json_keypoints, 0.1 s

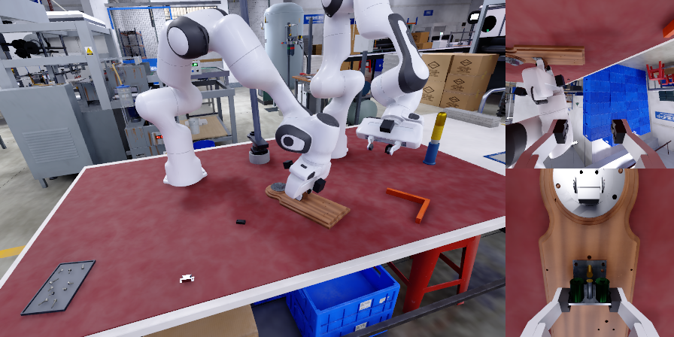R 414 36 43, -22 -11 -97, -46 89 0, 40. L 450 290 180, 41 -71 -57, 87 50 0, 49. Camera 1099 -320 519, -87 22 -44, 28 96 -6
{"right": {"points": [440.8, 49.4, 158.9, 428.1, 9.2, 42.6, 400.5, 62.6, 42.7]}, "left": {"points": [401.0, 375.1, 248.6, 480.1, 307.0, 180.0, 420.0, 272.6, 179.9]}}

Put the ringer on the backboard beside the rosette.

{"right": {"points": [440.9, 49.4, 153.8, 425.8, 13.7, 37.5, 402.8, 58.2, 37.7]}, "left": {"points": [400.9, 375.4, 248.4, 480.1, 307.2, 180.1, 420.0, 272.7, 179.9]}}
